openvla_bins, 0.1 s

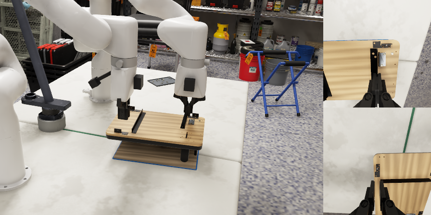R -116 10 1037, -5 91 42, 18 -41 90, 10. L 89 3 1122, -5 91 41, 98 12 -14, 1. Camera 610, 5 -91 -40

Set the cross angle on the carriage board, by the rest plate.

128 128 128 128 128 128 29 128 133 130 128 128 128 0
